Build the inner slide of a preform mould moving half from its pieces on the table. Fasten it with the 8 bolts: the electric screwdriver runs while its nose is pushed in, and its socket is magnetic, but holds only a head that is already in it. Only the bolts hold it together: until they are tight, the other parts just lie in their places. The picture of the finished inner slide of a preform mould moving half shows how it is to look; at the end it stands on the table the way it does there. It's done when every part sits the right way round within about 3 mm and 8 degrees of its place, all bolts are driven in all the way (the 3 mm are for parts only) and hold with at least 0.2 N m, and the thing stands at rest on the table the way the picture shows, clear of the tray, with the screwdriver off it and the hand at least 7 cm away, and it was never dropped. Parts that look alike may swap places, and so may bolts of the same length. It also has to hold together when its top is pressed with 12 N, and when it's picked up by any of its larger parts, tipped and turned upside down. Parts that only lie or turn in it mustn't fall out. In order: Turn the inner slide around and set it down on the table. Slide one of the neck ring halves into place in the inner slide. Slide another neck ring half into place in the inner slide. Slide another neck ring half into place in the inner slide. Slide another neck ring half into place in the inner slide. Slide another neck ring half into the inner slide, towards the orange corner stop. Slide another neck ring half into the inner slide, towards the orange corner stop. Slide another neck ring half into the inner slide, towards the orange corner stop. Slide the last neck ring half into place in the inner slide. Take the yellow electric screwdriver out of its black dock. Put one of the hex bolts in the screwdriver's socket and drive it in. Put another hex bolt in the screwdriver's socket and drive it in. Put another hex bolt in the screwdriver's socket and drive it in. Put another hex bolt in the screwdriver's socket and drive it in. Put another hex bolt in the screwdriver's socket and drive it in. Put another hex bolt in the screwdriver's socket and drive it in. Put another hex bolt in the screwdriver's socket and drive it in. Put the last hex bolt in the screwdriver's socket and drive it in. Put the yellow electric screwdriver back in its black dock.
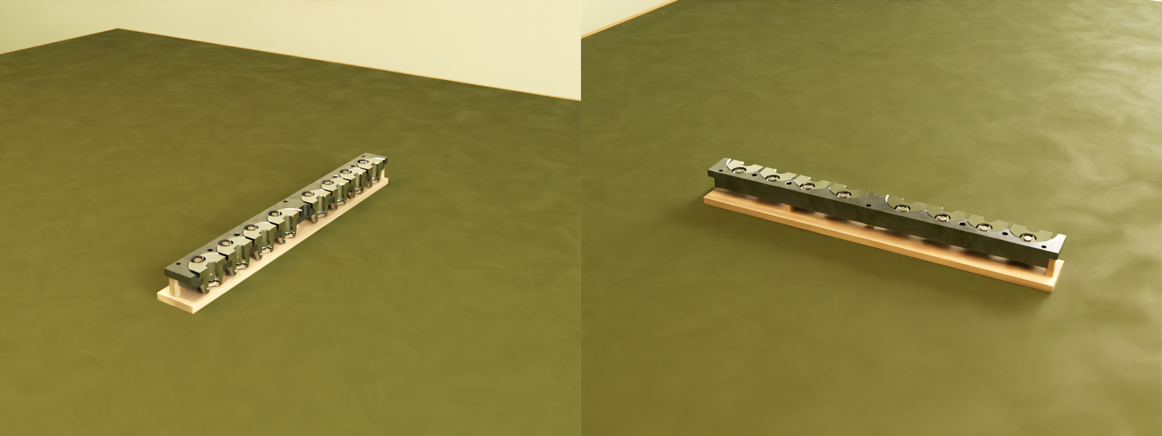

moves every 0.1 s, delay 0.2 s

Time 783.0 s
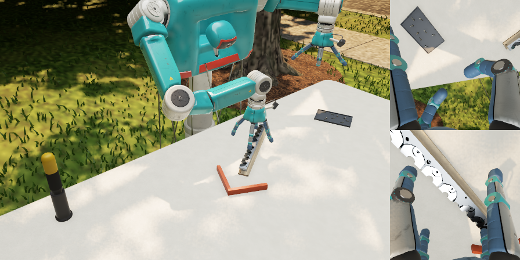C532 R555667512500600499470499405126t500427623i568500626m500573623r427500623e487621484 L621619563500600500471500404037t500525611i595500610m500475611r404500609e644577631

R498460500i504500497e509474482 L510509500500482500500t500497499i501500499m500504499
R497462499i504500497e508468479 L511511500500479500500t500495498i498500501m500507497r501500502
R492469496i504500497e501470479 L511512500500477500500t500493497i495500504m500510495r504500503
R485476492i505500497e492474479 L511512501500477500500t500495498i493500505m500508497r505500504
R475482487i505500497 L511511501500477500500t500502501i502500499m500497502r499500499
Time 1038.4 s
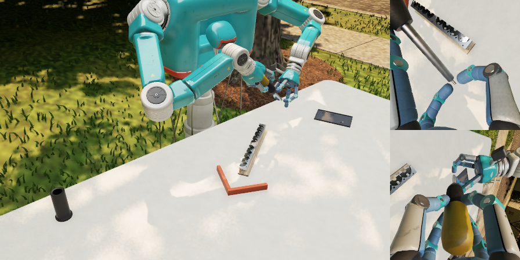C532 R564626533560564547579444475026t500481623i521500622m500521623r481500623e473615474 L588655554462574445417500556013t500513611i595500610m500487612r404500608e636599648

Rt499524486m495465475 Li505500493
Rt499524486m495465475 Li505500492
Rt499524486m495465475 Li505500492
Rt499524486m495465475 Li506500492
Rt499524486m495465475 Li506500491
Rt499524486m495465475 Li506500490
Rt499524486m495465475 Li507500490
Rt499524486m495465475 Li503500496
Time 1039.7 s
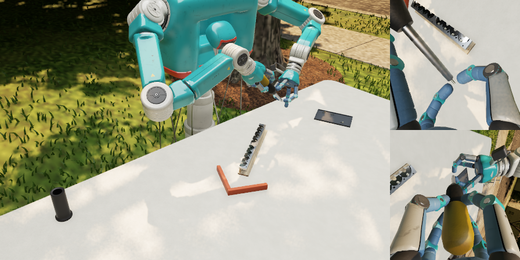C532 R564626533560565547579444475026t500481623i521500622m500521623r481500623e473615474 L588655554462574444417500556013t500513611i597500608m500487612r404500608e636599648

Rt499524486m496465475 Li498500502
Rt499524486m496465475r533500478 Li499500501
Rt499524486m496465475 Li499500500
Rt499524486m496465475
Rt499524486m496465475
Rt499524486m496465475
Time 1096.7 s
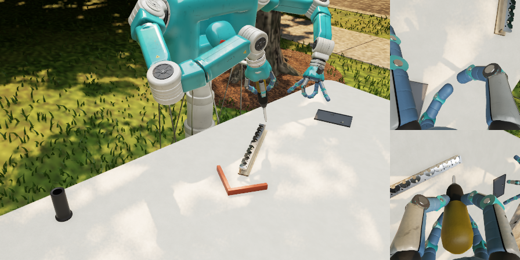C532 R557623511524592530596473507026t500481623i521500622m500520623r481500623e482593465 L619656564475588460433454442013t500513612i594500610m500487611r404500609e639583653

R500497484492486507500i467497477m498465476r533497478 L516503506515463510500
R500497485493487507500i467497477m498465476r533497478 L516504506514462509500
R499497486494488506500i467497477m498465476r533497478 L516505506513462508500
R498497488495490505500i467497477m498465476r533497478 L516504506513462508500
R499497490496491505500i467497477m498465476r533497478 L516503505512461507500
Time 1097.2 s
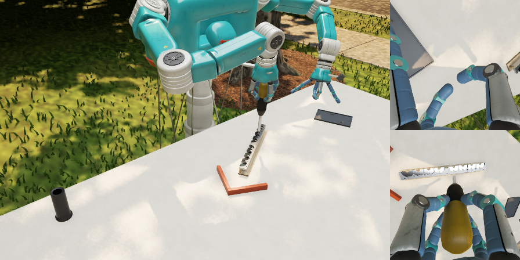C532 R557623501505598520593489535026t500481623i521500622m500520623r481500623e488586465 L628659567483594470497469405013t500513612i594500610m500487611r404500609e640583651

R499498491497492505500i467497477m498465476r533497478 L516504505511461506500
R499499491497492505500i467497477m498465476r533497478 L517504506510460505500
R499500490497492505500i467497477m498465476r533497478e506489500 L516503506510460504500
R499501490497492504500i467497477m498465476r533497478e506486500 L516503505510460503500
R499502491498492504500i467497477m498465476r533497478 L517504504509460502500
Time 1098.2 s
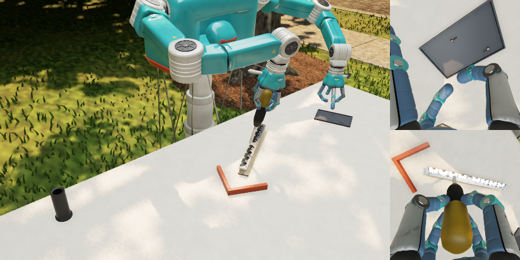C532 R556627492485598510581506558026t500481623i521500622m500520623r481500623e495580466 L647666572499600490600500491013t500513612i594500610m500487611r404500609e640588646

R500505500i467497477m498465476r533497478 L515511504504462497500
R500504501i467497477m498465476r533497478 L511515504503469497500
R499503501i467497477m498465476r533497478 L506518503502481498500
R499501501i467497477m498465476r533497478 L502516503501492499500
R499500501i467497477m498466476r533497478 L500512502
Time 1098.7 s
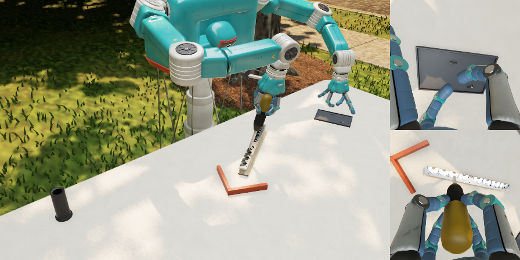C532 R556631492486598510581506558026t500481623i521500622m500520623r481500623e495582466 L654673575506600499587495548013t500513612i594500610m500487611r404500609e639593642

R499499501i467497477m498466476r533497478 L500506501
Ri467497477m498466476r533497478 L499502501500500500500
Ri467497477m498465476r533497478
Ri467497477m498466476r533497478
Ri467497477m498466476r533497478
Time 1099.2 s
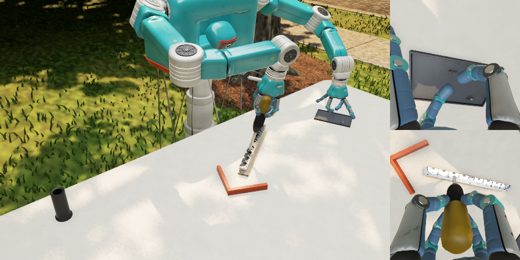C532 R556632492486598510581506558026t500481623i521500622m500520623r481500623e494583466 L655678575506600500586495550013t500513612i594500610m500487611r404500609e639595641

Ri467497477m498466476r533497478
Ri467497477m498466476r533497478
Ri467497477m498466476r533497478
Ri467497477m498466476r533497478
Ri467497477m498466476r533497478
Ri467497477m498466476r533497478
Ri467497477m498466476r533497478
Ri467497477m498466476r533497478
Ri467497477m498466476r533497478
Ri467497477m498466476r533497478
Ri467497477m498466476r533497478 L499498500
Ri467497477m498466476r533497478
Ri467497477m498466476r533497478
Ri467497477m498466476r533497478
Ri467497477m498466476r533497478
Ri467497477m498466476r533497478
Ri467497477m498466476r533497478
Ri467497477m498466476r533497478
R501498500i467497477m498466476r533497478
R502499498i467497477m498466476r533497478
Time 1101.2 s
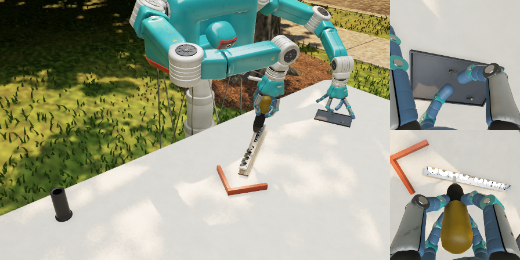C532 R556632492486598510581506558026t500481623i521500622m500520623r481500623e494583466 L654678575506600500586495550013t500513612i594500610m500487611r404500609e639595641

R502500497i467497477m498466476r533497478
R500500499i467497477m498466476r533497478
R499501500i467497477m498466476r533497478
R499501501i467497477m498466476r533497478
R500500501i467497477m498466476r533497478
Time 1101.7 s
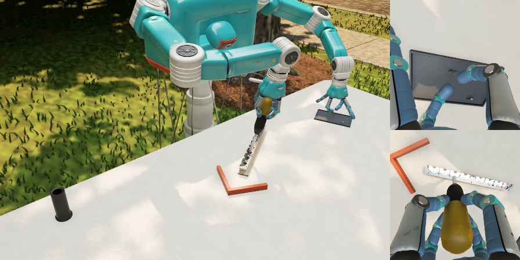C532 R557633491486598510581506558026t500481623i521500622m500520623r481500623e495583467 L654678575506600500586495550013t500513612i594500610m500487611r404500609e639595641

R500499501i467497477m498466476r533497478
R499499501i467497477m498466476r533497478
R499500501i467497477m498466476r533497478
Ri467497477m498466476r533497478
R500499501i467497477m498466476r533497478
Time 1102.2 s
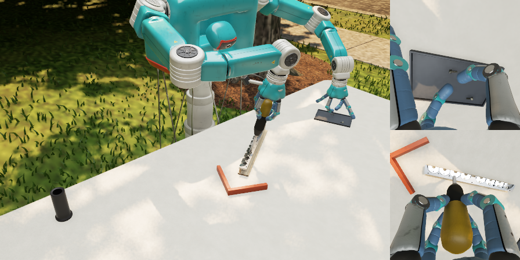C532 R557635491486598510581506558026t500481623i521500622m500520623r481500623e495584467 L654678575506600500586495550013t500513612i594500610m500487611r404500609e639595641

R501500500i467497477m498466476r533497478
R501501500i467497477m498466476r533497478
R501500500i467497477m498466476r533497478
R501499500i467497477m498466476r533497478
R499497501i467497477m498466476r533497478
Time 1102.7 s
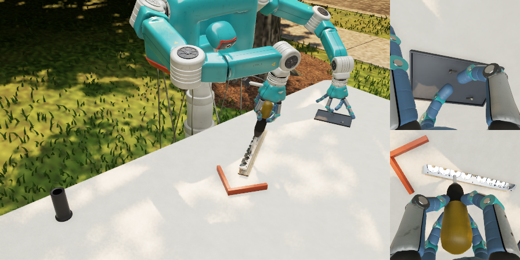C532 R557636490486598510581506558026t500481623i520500622m500520623r481500623e495585467 L654678575506600500586495550013t500513612i594500610m500487611r404500609e639595641

Ri467497478m498466477r533497478
Ri467497478m498466477r533496478
Ri467497478m498466477r533496478
Ri467497478m498466477r533496478
Ri467497478m498466477r533496478
Ri467497478m498466477r533496478
Ri467497478m498466477r533496478
R501498500i467497478m498466477r533496478
Ri467497478m498466477r533496478
R498497502499500498500i467497478m498466477r533496478
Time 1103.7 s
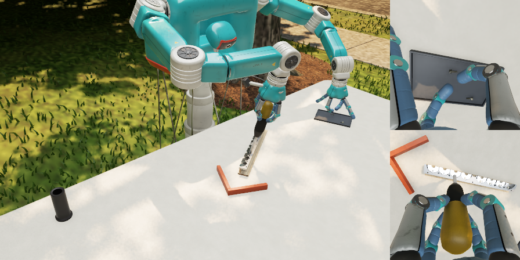C532 R557636490486598510581506558026t500481623i520500622m500520623r481500623e495585467 L654678575506600500586495550013t500513612i594500610m500487611r404500609e639595641

R494497504497500496500i467497478m498466477r533496478
R491496505496500494500i467497478m498466477r533496478
R489496507496500492500i467497478m498466477r533496478
R489497507496500492500i467497478m498466477r533496478
R489498506496500493500i467497478m498466477r533496478
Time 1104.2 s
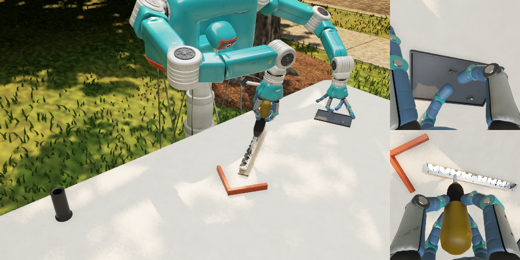C532 R555635492492600506581503558026t500481623i520500622m500520623r481500623e490585465 L654678575506600500586495550013t500513612i594500610m500487611r404500609e639595641

R492498505497500495500i467497478m498466477r533496478
R495498504i467497478m498466477r533496478
R498498502499500499500i467497478m498466476r533496477
Ri467497478m498466477r533496478
Ri467497478m498466477r533496478
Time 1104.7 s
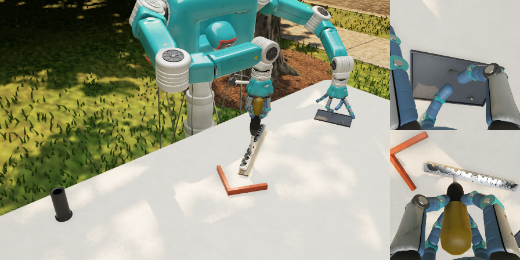C532 R551635494501600501581498558026t500481623i520500622m500521623r481500623e485586463 L654678575506600500586495550013t500513612i594500610m500487611r404500609e639595641

Ri467497478m498466476r533496477
R499497500i467497478m498466476r533496477
Ri467497478m498466476r533496477
Ri467497478m498466476r533496477
R500497501i467497478m498466476r533496477
Ri467496478m498466476r533496477
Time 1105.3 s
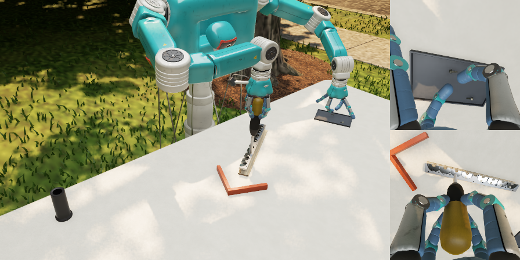C532 R551635494501600500581499558026t500481623i520500622m500520623r481500623e485586463 L654678575506600500586495550013t500513612i594500610m500487611r404500609e639595641

Ri467496478m498466476r533496477
Ri467496478m498466476r533496477e499513503
Ri467496478m498466476r533496477
Ri467496478m498466476r533496477
Ri467496478m498466476r533496477
Ri467496478m498466476r533496477
Ri468496478m498466476r533496477
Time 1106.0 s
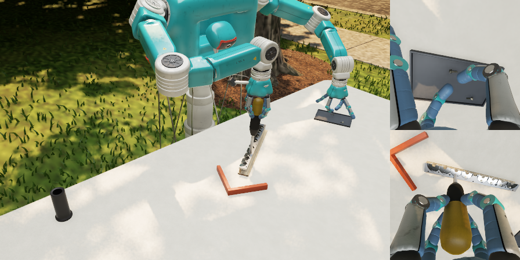C532 R551635494501600500581499558026t500481623i520500622m500520623r481500623e485589464 L654678575506600500586495550013t500513612i594500610m500487611r404500609e639595641

Ri468496478m498466476r533496477
Ri468496478m498466476r533496477
Ri468496478m498466476r533496477
Ri468496478m498466476r533496477
Ri468496478m498466476r533496477
Ri468496478m498466476r533496477
Ri468496478m498466476r533496477
R499499501i468496478m498466476r533496477
R499502501i468496478m498466476r533496477
R500503501i468496479m498466477r533496477
R499504501i468496479m498466477r533496477
Ri468496479m498466477r533496477
Ri468496479m498466477r533496477
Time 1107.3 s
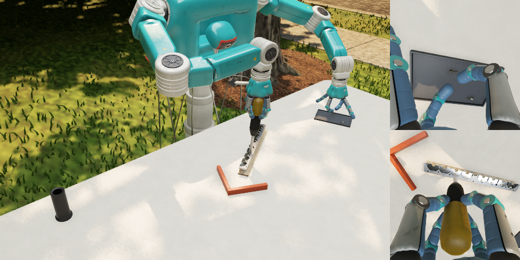C532 R552636494502600500581498558026t500481623i520500622m500521623r481500623e485589464 L654677575506600500586495550013t500513612i594500610m500487611r404500609e639595641

R498502501i468496479m498466477r533496477
R498503501i468496479m498466477r533496477
R498503501i468496479m498466477r533496477
Ri468496479m498466477r533496477
R498503502i468496479m498466477r533496477
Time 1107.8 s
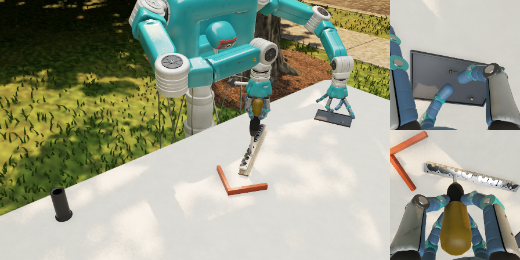C532 R551636494502600500581498558026t500481623i520500622m500520623r481500623e485590464 L654678575506600500586495550013t500513612i594500610m500487611r404500609e639595641

Ri468496479m498466477r533496477
Ri468496479m498466477r533496477
R498502501i468496479m498466477r533496477
R498503502i468496479m498466477r533496477
Ri468496479m498466477r533496477
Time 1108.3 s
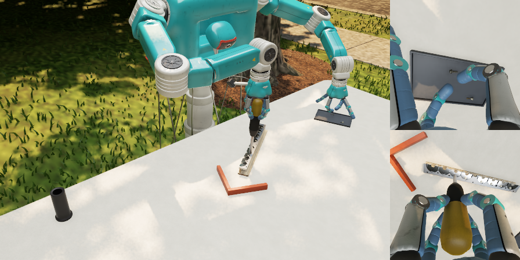C532 R551636495502600500581498558026t500481623i520500622m500520623r481500623e485590464 L654678575506600500586495550013t500513612i594500610m500487611r404500609e639595641

R498503501i468496479m498466477r533496477
Ri468496479m498466476r533496477
Ri468496479m498466477r533496478
Ri468496479m498466477r533496478
R499503501i468496479m498466476r533496477
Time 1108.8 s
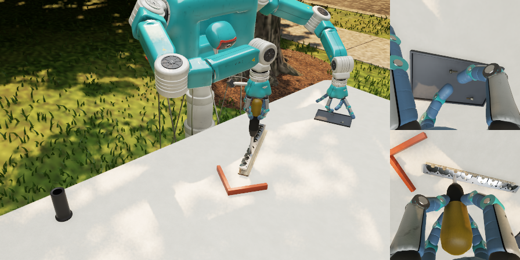C532 R551637495502600500581498558026t500481623i520500622m500520623r481500623e485590464 L654677575506600500586495550013t500513612i594500610m500487611r404500609e639595641

Ri468496479m498466477r533496477
R498503501i468496479m498466477r533496477
R498503501i468496479m498466476r533496477
Ri468496479m498466477r533496478
R499503501i468496479m498466477r533496478
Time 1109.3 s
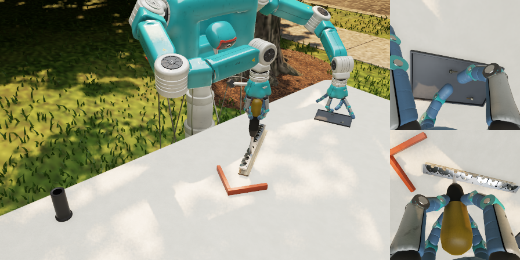C532 R551637495502600500581498558026t500481623i520500622m500520623r481500623e485590464 L654677575506600500586495550013t500513612i594500610m500487611r404500609e639595641

R499504501i468496479m498466477r533496478
Ri468496479m498466476r533496477
Ri468496479m498466476r533496477
Ri468496479m498466477r533496478
Ri468496479m498466477r533496478
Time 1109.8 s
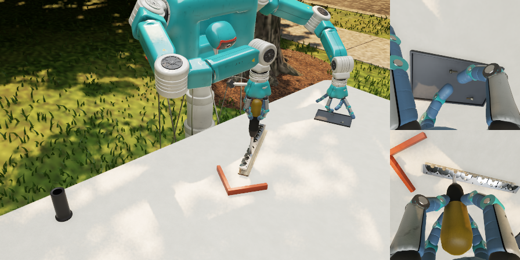C532 R551637495502600500581498558026t500481623i520500622m500520623r481500623e485590464 L654677575506600500586495550013t500513612i594500610m500487611r404500609e639595641

Ri468496480m498466477r533496478
Ri468496480m498466477r533496478
Ri468496480m498466477r533496478
Ri468496479m498466477r533496477
R499504500i468496479m498466477r533496477
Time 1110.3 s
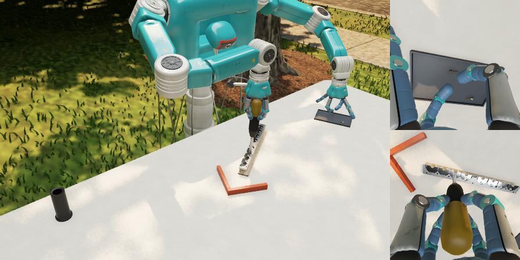C532 R551637495502600500581498558026t500481623i520500622m500520623r481500623e485590464 L654677575506600500586495550013t500513612i594500610m500487611r404500609e639595641

Ri468496479m498466477r533496477
R499503501i468496479m498466477r533496478
Ri468496479m498466477r533496478 L500499500
Ri468496480m498466477r533496478
Ri468496480m498466477r533496478
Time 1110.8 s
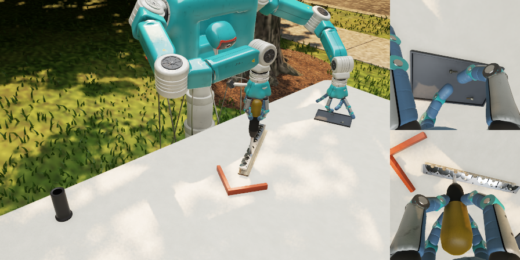C532 R551637495502600500581498558026t500481623i520500622m500520623r481500623e485590464 L654678575506600500586495550013t500513612i594500610m500487611r404500609e639596641

Ri468496480m498466477r533496478
Ri468496479m498466477r533496477
Ri468496479m498466477r533496477
Ri468496480m498466477r533496478
Ri468496480m498466477r533496478
Ri468496480m498466477r533496478e498515504
Ri468496479m498466477r533496477
R498502501i468496480m498466477r533496478
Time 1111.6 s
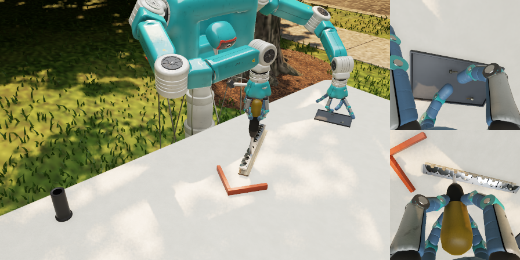C532 R551637495502600500581498558026t500481623i520500622m500520623r481500623e485592465 L654678575506600500586495550013t500513612i594500610m500487611r404500609e639596641

R498500501i468496480m498466477r533496478
R498499501i468496480m498466477r533496478
R498498500500501500500i468496479m498466477r533496477
R498497500i468496479m498466477r533496477
R499497501501499500500i468496479m498466477r533496477
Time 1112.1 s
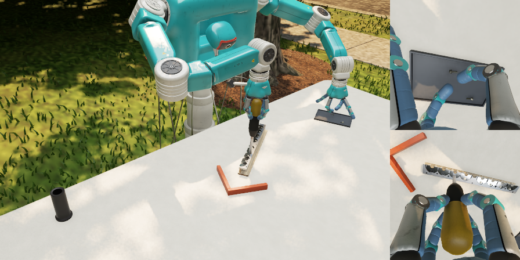C532 R551637495502600500581498558026t500481623i521500622m500520623r481500623e485593465 L654678575506600500586495550013t500513612i594500610m500487611r404500609e639596641

R500496501i468496479m498466477r533496477
R500495500500498500500i468496479m498466477r533496477
R500494500500497500500i468496479m498466477r533496477
R499493501500497500500i468496479m498466477r533496477
R499490501500498500500i468496479m498466477r533496477
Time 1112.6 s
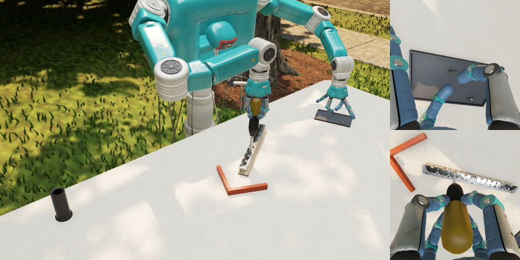C532 R550636495502600501580498560026t500481623i521500622m500520623r481500623e485593465 L654678575506600500586495550013t500513612i594500610m500487611r404500609e639596641

R499487501500498500500i468496479m498466477r533496477
R500484500i468496479m498466477r533496477
R500483500500502500500i468496479m498466477r533496477e501487497
R499486500500503500500i468496479m498466477r533496477e501485496
R499490501i468496479m498466477r533496477e500487497
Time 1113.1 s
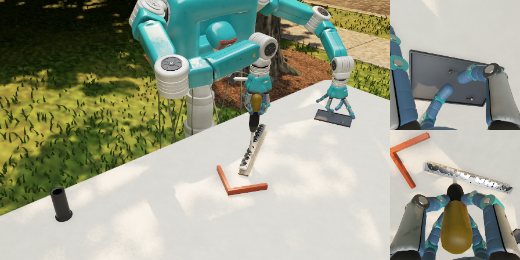C532 R551631495502600501578498562026t500481623i521500622m500520623r481500623e485589464 L654678575506600500586495550013t500513612i594500610m500487611r404500609e639595641

R499494501500501500500i468496479m498466477r533496477
R500495501i468496479m498466477r533496477
Ri468496479m498466477r533496477
Ri468496479m498466477r533496477
Ri468496479m498466477r533496477
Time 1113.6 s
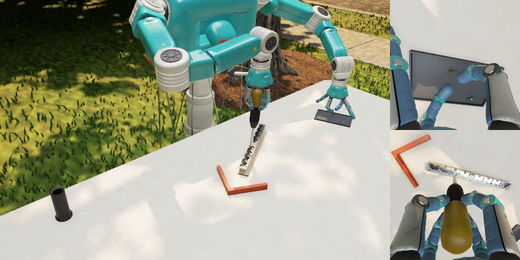C532 R550628495501600501580498560026t500481623i521500622m500520623r481500623e485585463 L654678575506600500586495550013t500513612i594500610m500487611r404500609e639595641

Ri468496479m498466477r533496477
Ri468496479m498466477r533496477
Ri468496479m498466477r533496477
Ri468496479m498466477r533496477
Ri468496479m498466477r533496477
Ri468496479m498466477r533496477
Ri468496479m498466477r533496477
Ri468496479m498466477r533496477
Ri468496479m498466477r533496477
Ri468496479m498466477r533496477
Ri468496479m498466477r533496477
Ri468496479m498466477r533496477
Ri468496479m498466477r533496477
Ri468496479m498466477r533496477
Ri468496479m498466477r533496477
Ri468496479m498466477r533496477
Ri468496479m498466477r533496477
Ri468496479m498466477r533496477
Ri468496479m498466477r533496477
Ri468496479m498466477r533496477
Ri468496479m498466477r533496477
Ri468496479m498466477r533496477
Ri468496479m498466477r533496477
Ri468496479m498466477r533496477
Ri468496479m498466477r533496477
Ri468496479m498466477r533496477
Ri468496479m498466477r533496477
Ri468496479m498466477r533496477
Ri468496479m498466477r533496477
Ri468496479m498466477r533496477
Ri468496479m498466477r533496477
Ri468496479m498466477r533496477
Ri468496479m498466477r533496477
Ri468496479m498466477r533496477
Ri468496479m498466477r533496477
Ri468496479m498466477r533496477
Ri468496479m498466477r533496477
Ri468496479m498466477r533496477
Ri468496479m498466477r533496477
Ri468496479m498466477r533496477
Ri468496479m498466477r533496477
Ri468496479m498466477r533496477
Ri468496479m498466477r533496477
Ri468496479m498466477r533496477
Ri468496479m498466477r533496477
Ri468496479m498466477r533496477
Ri468496479m498466477r533496477
Ri468496479m498466477r533496477
Ri468496479m498466477r533496477
Ri468496479m498466477r533496477
Ri468496479m498466477r533496477
Ri468496479m498466477r533496477
Ri468496479m498466477r533496477
Ri468496479m498466477r533496477
Ri468496479m498466477r533496477
Ri468496479m498466477r533496477 Lm500501500
Ri468496479m498466477r533496477 L499501501
Ri468496479m498466477r533496477 L499503501
Ri468496479m499466477r533496477 L499504501
Ri468496479m499466477r533496477 L500503500t500499499i502500498m500501499
Ri468496479m499466477r533496477 L500503500500499500500m500501500
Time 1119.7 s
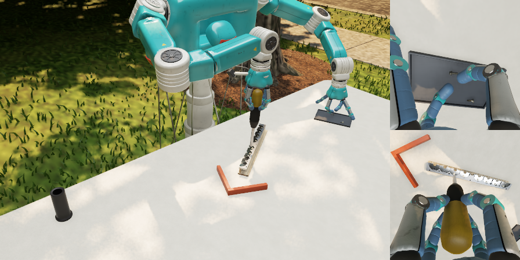C532 R551628495502600501580498560026t500481623i521500622m500520623r481500623e486585463 L654679575506600500586495550012t500513612i594500610m500488611r404500609e638596641

Ri468496479m499466477r533496477 L499503500t500499500
Ri468496479m499466477r533496477 L499503501
Ri468496479m499466477r533496477 L499503501
Ri468496479m499466477r533496477 L500503501
Ri468496479m499466477r533496477 L500503501i502500498
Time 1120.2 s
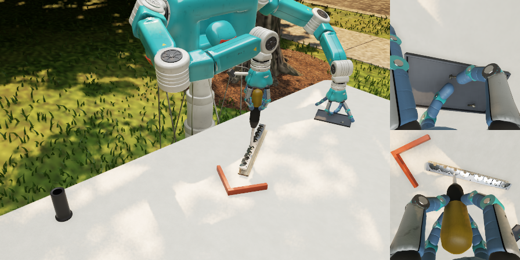C532 R551628495502600501580498560026t500481623i521500622m500520623r481500623e486585463 L654682575506600500586495551010t500512611i594500611m500489611r404500609e638598640

Ri468496479m499466477r533496477 L499502501
Ri468496479m499466477r533496477 L499501501
Ri468496479m499466477r533496477 L500501501m500499501
Ri468496479m499466477r533496477 L500499501i502500498m500499501
Ri468496479m499466478r533496477 Li503500497
Ri468496479m499466478r533496477 Lm500498501
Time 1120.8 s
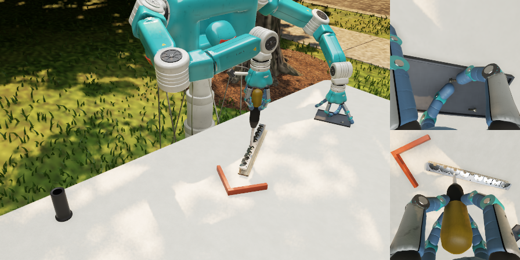C532 R551628495502600501580498560026t500481623i521500622m500521623r481500623e486585463 L654683575506600500586495551009t500512611i593500611m500489610r404500609e638599639

Ri468496479m499466477r533496477 Li501500499
Ri468496479m499466477r533496477 Li504500497m500498502
Ri468496479m499466477r533496477 Li505500496
Ri468496479m499466477r533496477 Li503500497m500498502
Ri468496479m499466477r533496477 Lt500497500m500501502
Ri468496479m499466477r533496477 Lt500495500m500504501
Ri468496479m499466477r533496477 Lt500495500
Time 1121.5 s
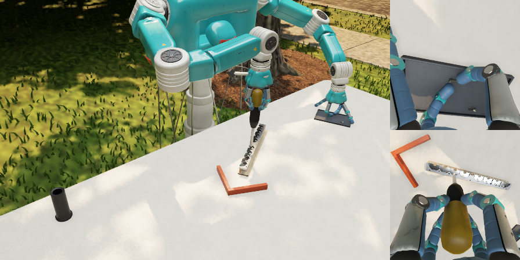C532 R550628495502600501580498560026t500481623i521500622m500521623r481500623e486585463 L654683575506600500586495551009t500511611i595500609m500489611r404500609e638599639

Ri468496479m499466477r533496477 L500499501t500495500m500505500
Ri468496479m499466477r533496477 L500496501t500495500m500505500
Ri468496479m499466477r533496477 L500499501t500499500m500501500
Ri468496479m499466477r533496477 Lt500499498i498500502m500502498r502500502
Ri468496479m499466477r533496477 L499500501i497500503m500503497r505500504
